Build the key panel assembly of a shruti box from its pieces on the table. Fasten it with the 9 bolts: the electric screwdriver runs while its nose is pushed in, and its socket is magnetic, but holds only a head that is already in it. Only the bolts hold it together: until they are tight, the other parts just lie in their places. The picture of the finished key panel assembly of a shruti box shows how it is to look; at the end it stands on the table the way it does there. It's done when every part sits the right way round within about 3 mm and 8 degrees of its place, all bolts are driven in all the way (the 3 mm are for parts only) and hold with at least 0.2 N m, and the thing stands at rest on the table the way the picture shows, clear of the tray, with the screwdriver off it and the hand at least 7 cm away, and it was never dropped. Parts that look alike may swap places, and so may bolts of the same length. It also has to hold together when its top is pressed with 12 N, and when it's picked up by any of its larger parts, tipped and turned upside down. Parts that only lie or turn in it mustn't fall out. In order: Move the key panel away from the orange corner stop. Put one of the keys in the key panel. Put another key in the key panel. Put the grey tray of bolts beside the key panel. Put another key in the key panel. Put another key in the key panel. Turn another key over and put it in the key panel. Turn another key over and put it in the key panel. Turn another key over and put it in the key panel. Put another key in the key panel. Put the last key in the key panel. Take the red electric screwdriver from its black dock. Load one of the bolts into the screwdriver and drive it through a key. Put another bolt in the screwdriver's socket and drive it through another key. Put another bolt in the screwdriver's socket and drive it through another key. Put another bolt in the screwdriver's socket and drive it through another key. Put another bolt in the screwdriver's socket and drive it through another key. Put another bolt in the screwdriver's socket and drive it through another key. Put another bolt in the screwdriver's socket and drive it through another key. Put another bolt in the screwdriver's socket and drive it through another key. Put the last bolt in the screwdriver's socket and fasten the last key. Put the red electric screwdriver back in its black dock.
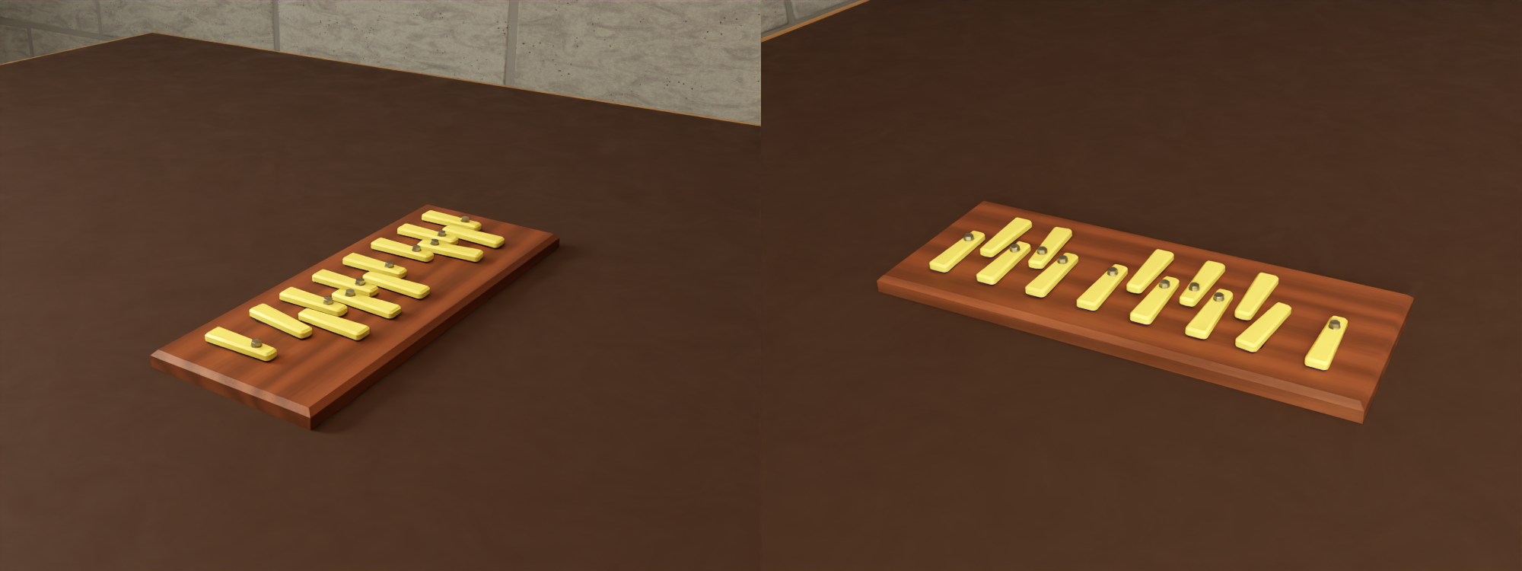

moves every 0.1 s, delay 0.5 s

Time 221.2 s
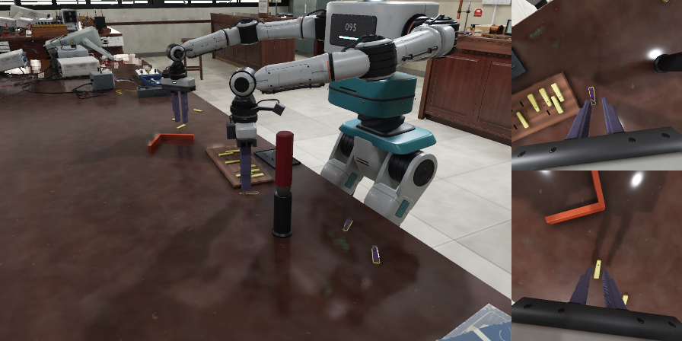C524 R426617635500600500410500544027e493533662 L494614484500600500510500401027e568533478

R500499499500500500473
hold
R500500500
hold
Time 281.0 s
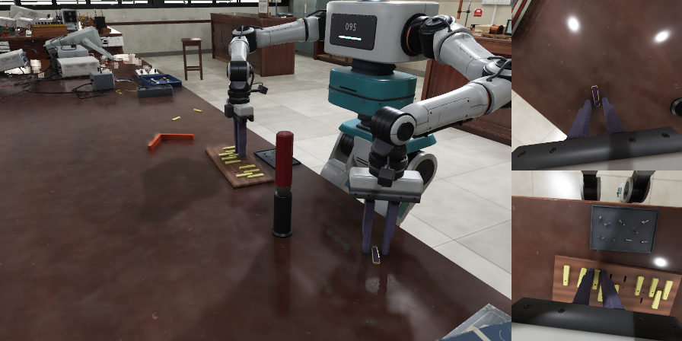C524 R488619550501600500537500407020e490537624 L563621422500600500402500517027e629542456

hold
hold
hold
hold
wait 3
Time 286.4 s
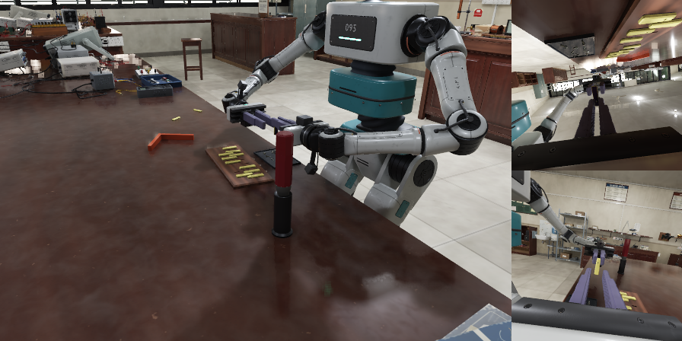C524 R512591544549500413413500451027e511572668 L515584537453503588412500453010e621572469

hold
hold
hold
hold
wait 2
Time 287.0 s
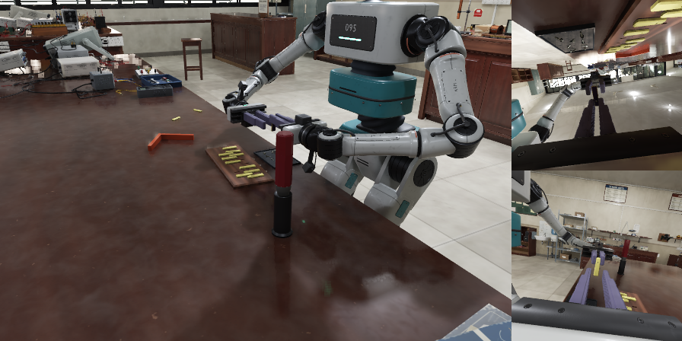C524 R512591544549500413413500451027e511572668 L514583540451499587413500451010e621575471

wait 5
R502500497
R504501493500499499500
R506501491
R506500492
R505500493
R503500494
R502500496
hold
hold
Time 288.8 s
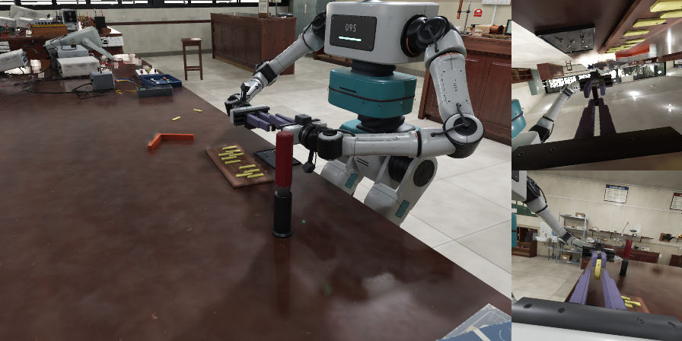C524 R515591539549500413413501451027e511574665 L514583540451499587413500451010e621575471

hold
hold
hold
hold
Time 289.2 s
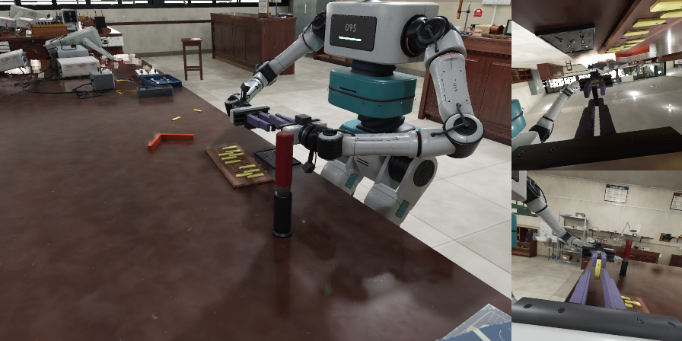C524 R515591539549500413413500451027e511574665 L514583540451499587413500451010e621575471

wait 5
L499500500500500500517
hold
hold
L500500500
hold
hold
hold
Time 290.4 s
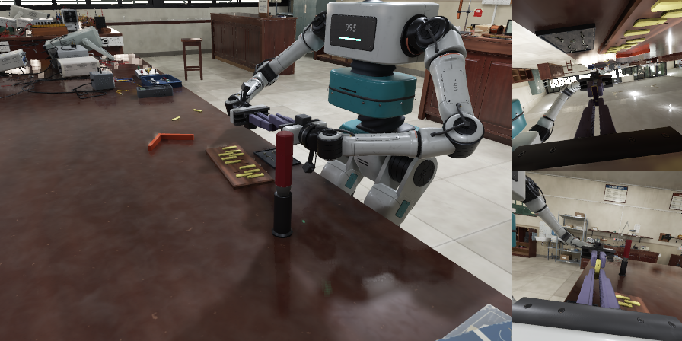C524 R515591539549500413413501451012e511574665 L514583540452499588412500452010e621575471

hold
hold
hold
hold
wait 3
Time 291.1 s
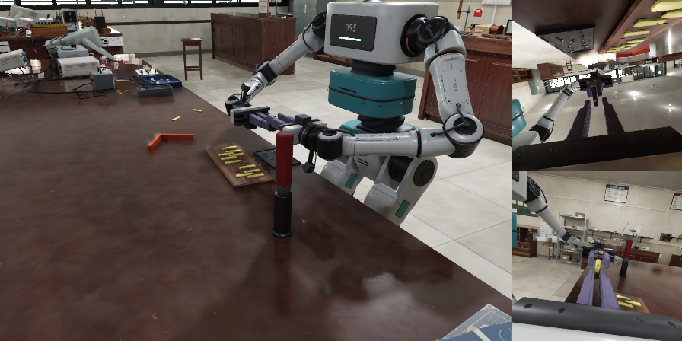C524 R515591539549500413413500451012e511574665 L514583540451499587413500451027e621575471

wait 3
R499500501 L500500499
R497499504 L502499496
R494499508 L505498491
R492500510504501503500 L511498483497500499500
R491501509511502506500 L517500475493500496500
R494504504519503510500 L524503468486500492500e522463477
R496507499525504513500 L529507463480500489500
R495508496527505513500 L532510460476500487500
R494508496527505513500 L533510459475501486500
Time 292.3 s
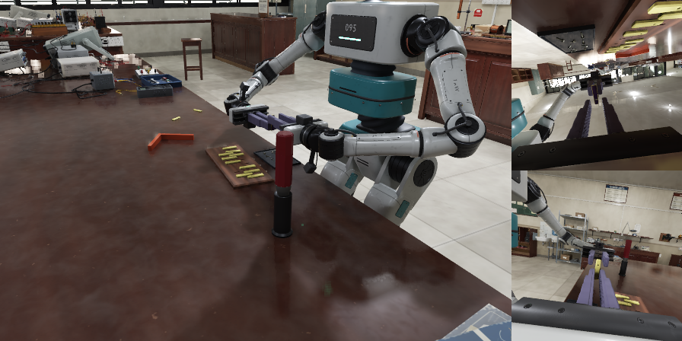C524 R514591541549500413413500451012e511573666 L515583538451499587413500451027e622575471

R495507496528505512500e472450475 L533509459475501486500
R495507496529505512500 L533509459476500486500
R493507498529505512500 L534508458476500486500
R492506499529506512500 L534508458475501486500
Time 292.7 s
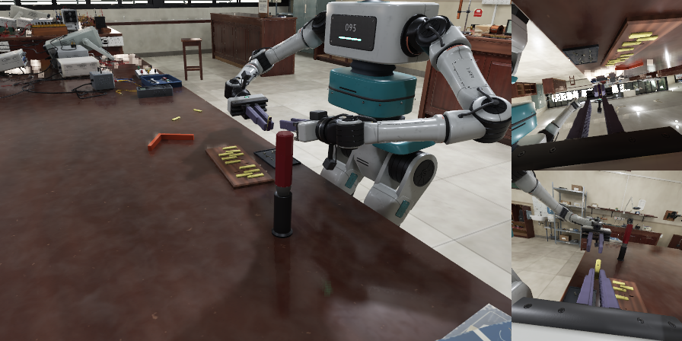C524 R511593542544528415411500455012e504560670 L525584525452522585413500451027e632560462

R491506501530506511500 L534508457475501486500
R491506502530506510500 L534509455475500486500
R492505502527509508500 L535508456475500486500
R493505502523512506500 L535507458475501486500
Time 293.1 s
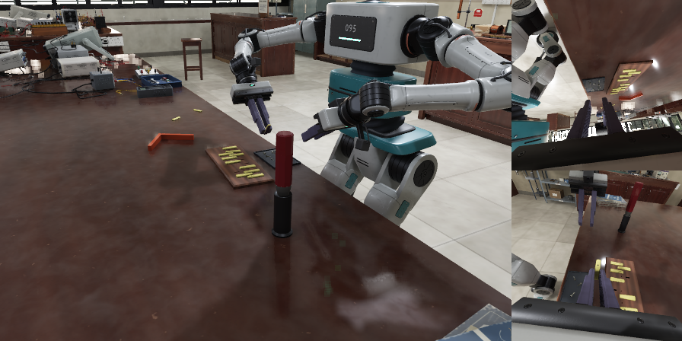C524 R509596541531563429408501461012e493540661 L537588509459556572413499451027e641543457

R493505500515519503500 L533505461477501487500
R492505499507527501500 L529503466480501488500
R492505499503530501500 L521501475485500491500
R491506500502531500500e502497492 L513501485490500494500
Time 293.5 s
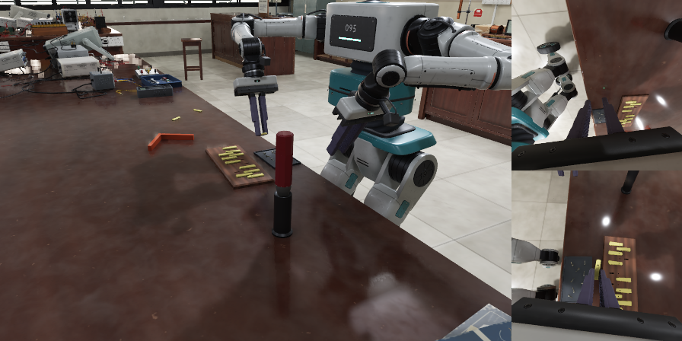C524 R505599541511594466405500469012e488526637 L554593488476588541413499451027e646536457

R491507500503531499500 L506501493e499497499
R490507500503531499500
R490508501502531499500 L500500500
R490509501502531499500
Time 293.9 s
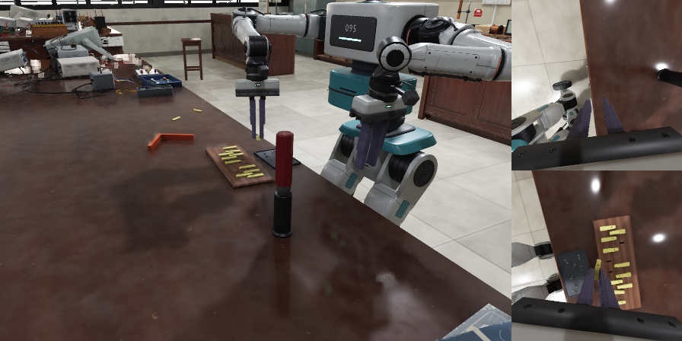C524 R502601541501599489400500498012e490522622 L569595471494599509413499451027e647533458

R491509501502530498500
R492508501502530498500
R493508502502529498500
R494508501501526498500
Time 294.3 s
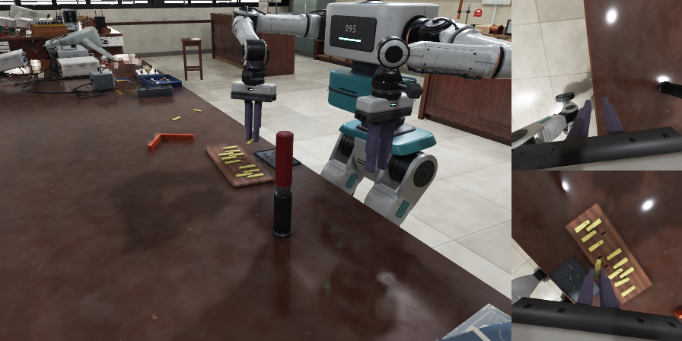C524 R498604541497600494410500543012e491521618 L572595466499600500413499451027e647532457

R495511500501518499500
R496515500500509499500
R497515500500503500500
R498513500
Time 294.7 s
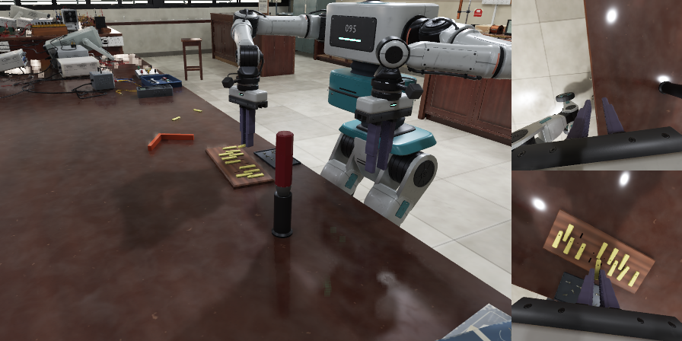C524 R494608541498600498439500579012e491523616 L572595467499600500413499451027e647532457

R500507500
hold
R500500500
hold
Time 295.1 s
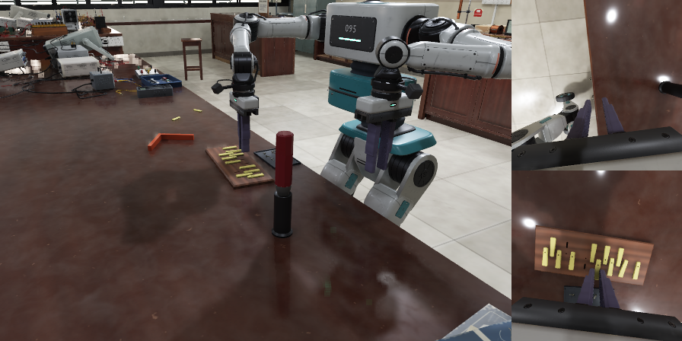C524 R492612541500600500463500593012e491526614 L572595467499600500413500451027e647532457

hold
hold
hold
hold
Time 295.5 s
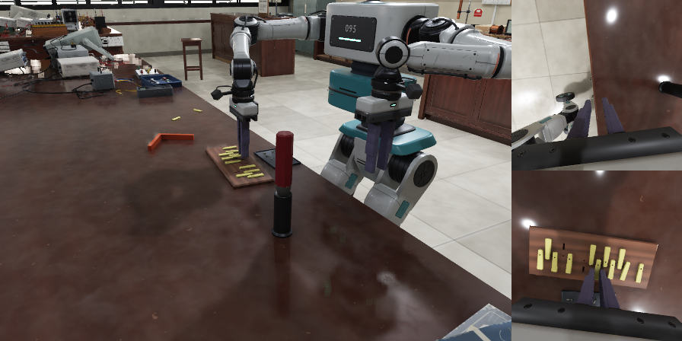C524 R491616542500600500464500593012e492528614 L572595467499600500413500451027e647532457

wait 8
R499502500
R498505500
R499507500
R500506500
R500504500
hold
hold
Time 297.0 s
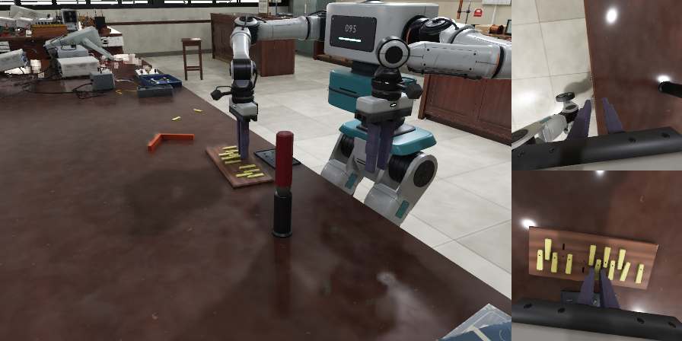C524 R491617541500600500464500593012e492528614 L572595467499600500413500451027e647532457

hold
hold
hold
hold
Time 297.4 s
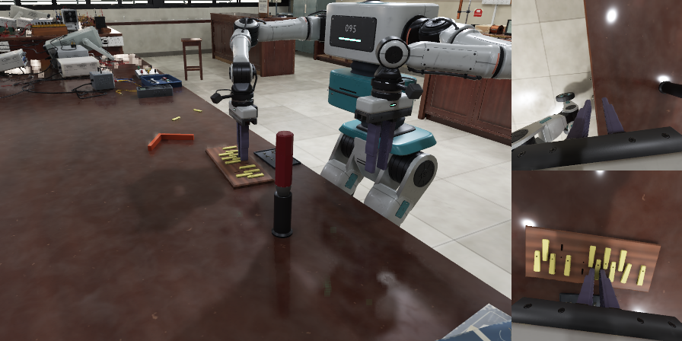C524 R491619541500600500464500593012e492530614 L572595467499600500413500451027e647532457

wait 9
R500501500500500500515
R500501500500500500511
hold
hold
hold
hold
R500500500
hold
hold
hold
hold
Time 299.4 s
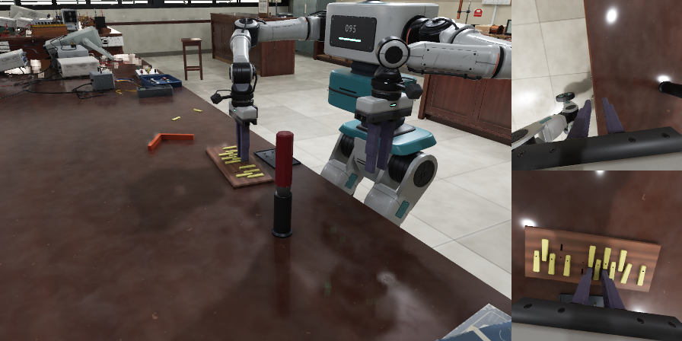C524 R491619541500600500464500593023e492530614 L572595467499600500413500451027e647532457

hold
hold
hold
hold
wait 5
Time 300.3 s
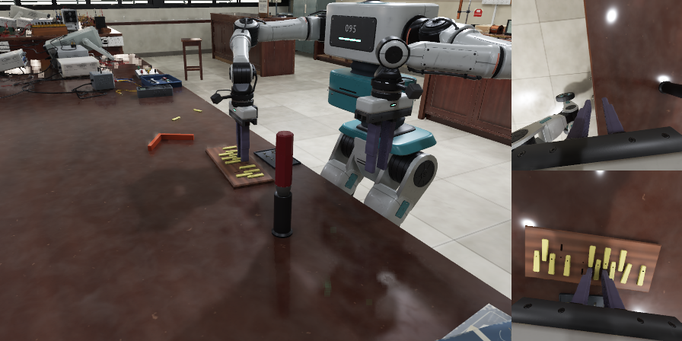C524 R491619541500600500464500593023e492530614 L572595467499600500413500451027e647532457

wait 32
R500499500
R500494500
R499487500
R496478505500499500500
R491475513500498500500
R483483526500495500500
R475494538500493501504
R471499544501492501500
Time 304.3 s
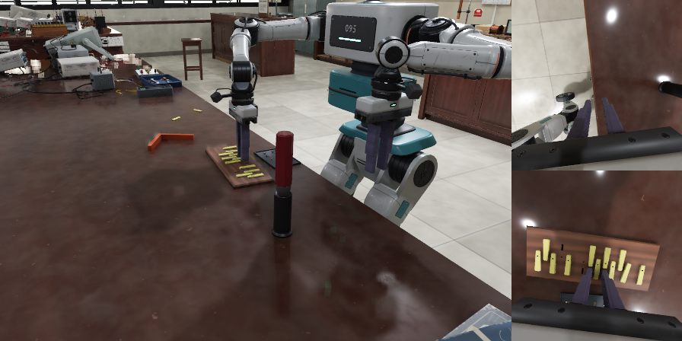C524 R491618541500600500464500593023e492529614 L572595467499600500413500451027e647532457

R471500545501492500500e497495538
R471501544501493500500
R471501544501493501500
R472502545501492501500
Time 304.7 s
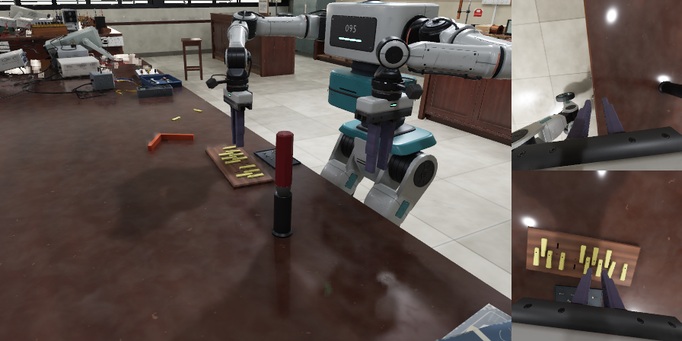C524 R485609550499600500459500591023e490524621 L572595467499600500413500451027e647532457

R472501545500492501500
R471500545500492501500
R471499544501492501500
R471499544501493501503
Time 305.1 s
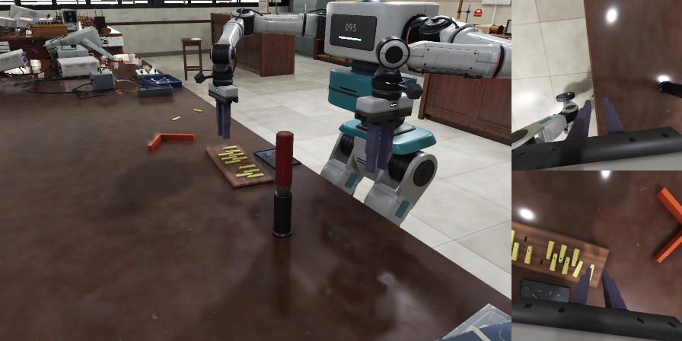C524 R472609569498600500449499586027e488523638 L572595467499600500413500451027e647532457

R472499544501493502500
R472500544500492502500e508498523
R472500544500492501500 Le498503500
R472500544500493501496e507501516
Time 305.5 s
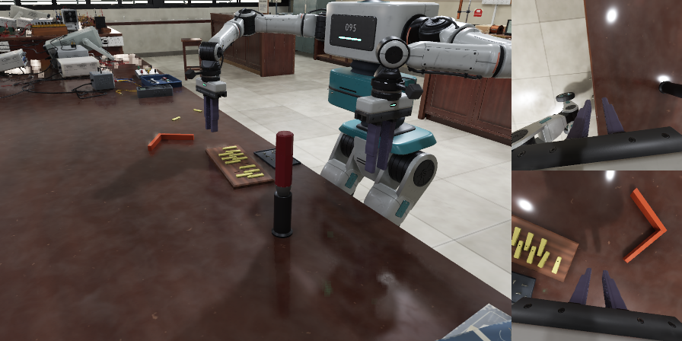C524 R460610589497600500438498579027e490523654 L572595467499600500413500451027e647532457

R471500543501492501500 L500500500
R470498543500492502500
R473500545500492501500
R473501545500492501500
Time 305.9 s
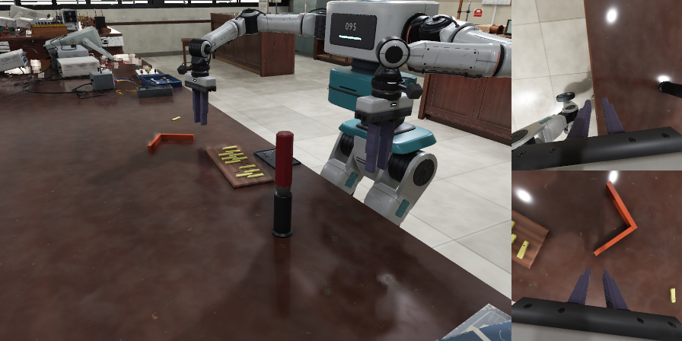C524 R447609608495600500430496571030e494524666 L572595467499600500413500451027e647531458

R472502543500493502500
R472503543501493502500
R474502543501492501504
R476502539500492501500
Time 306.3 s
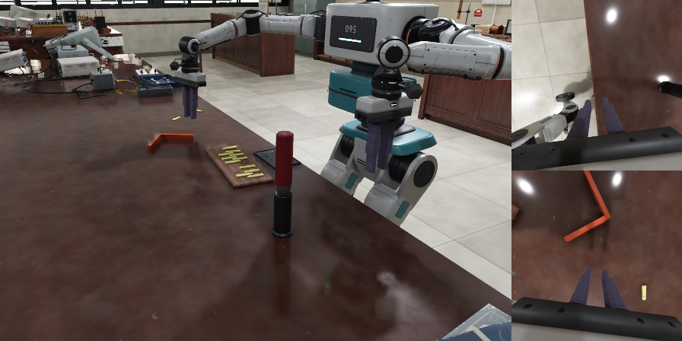C524 R435609627494600499422496563026e497525672 L572595467499600500413499451027e647533457

R479503534500494502500
R486506521500496502497
R493508509
R497506502
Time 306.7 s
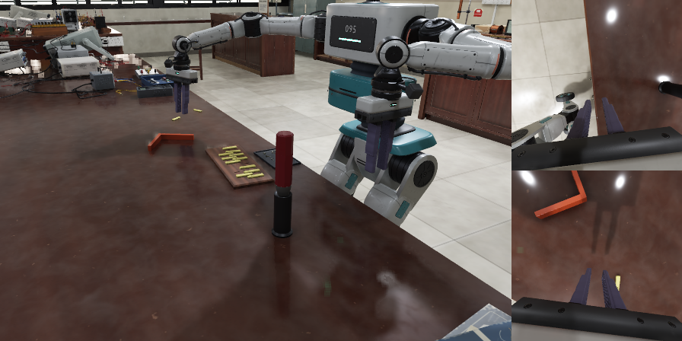C524 R423610646493600498416495553026e497527673 L572595467499600500413499451027e647533457

R499502501501500500500
hold
hold
hold
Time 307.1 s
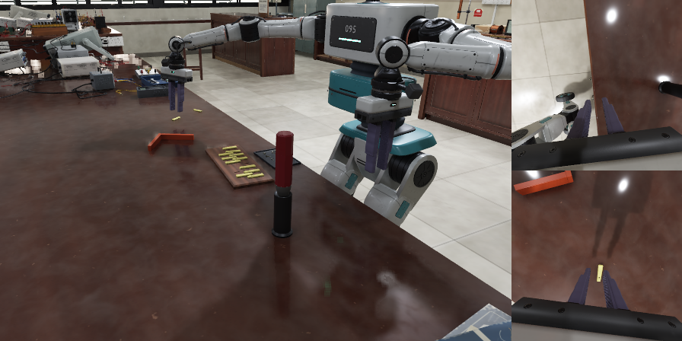C524 R416612658492600496412494546030e495531668 L572595467499600500413500451027e647533457

hold
hold
hold
hold
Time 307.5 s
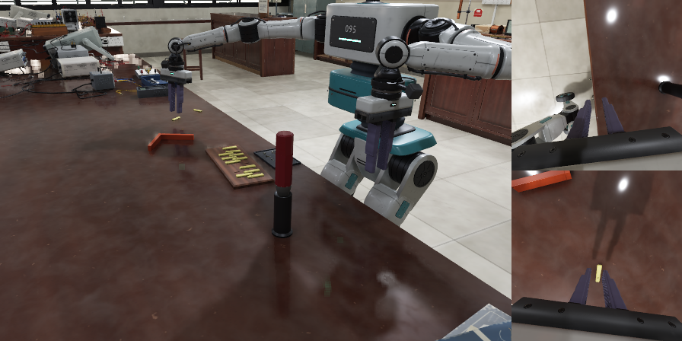C524 R415613659492600497412494546027e494532667 L572595467499600500413500451027e647533457

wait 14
R498503500500500501500
R497507500
R496513500499499502500
R495516500499499503500
R497515501499499502500
R499511499
R500507500
hold
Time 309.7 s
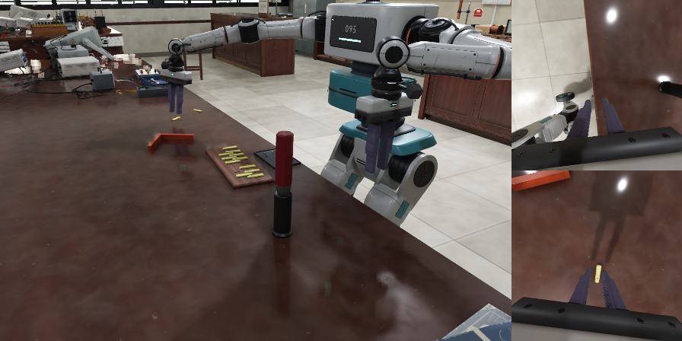C524 R415614659491600497412493546027e494532666 L572595467499600500413500451027e647533457

R500500500
R500500499500500500473
R500500500
hold
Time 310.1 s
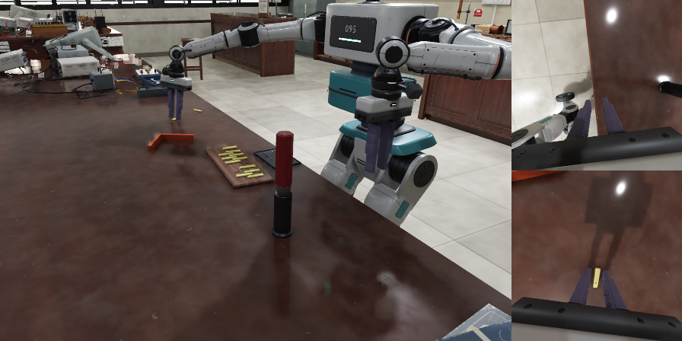C524 R414620659488599496411491545027e494536665 L572595467499600500413500451027e647533457

hold
hold
hold
hold
hold
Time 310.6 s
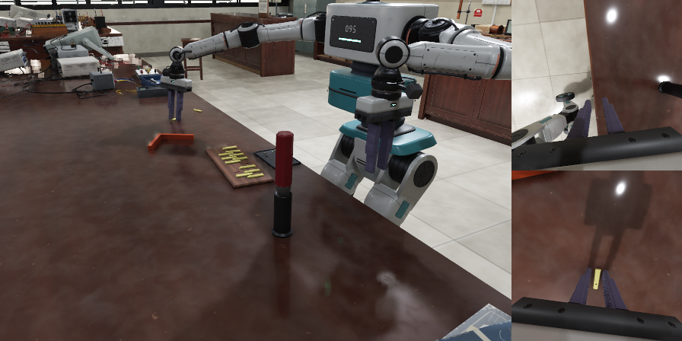C524 R413621659488599496411491545027e494536665 L572595467499600500413500451027e647533457

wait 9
R500497500
R500493500
R501485498
R503476494500501500500
R509476484500502499500
R517486469500504499500
R521495459500505499500
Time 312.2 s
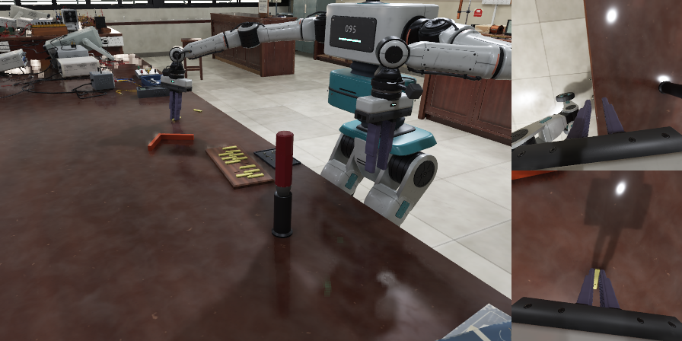C524 R413621659488599496411491545012e494536665 L572595467499600500413500451027e647533457

R523499455499505499500
R523500454499505498500
R524500455499506498500
R525499455499506499500e497494494
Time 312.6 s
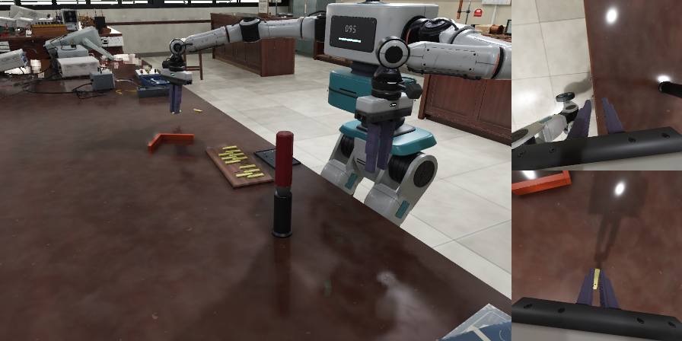C524 R414613657488599496412491546012e496531670 L572595467499600500413500451027e647533457

R524500455499505499500 Le499500500
R523500454499505499500e493496486
R523500454499506499500 Le499504500
R522498454499506499500e492495481
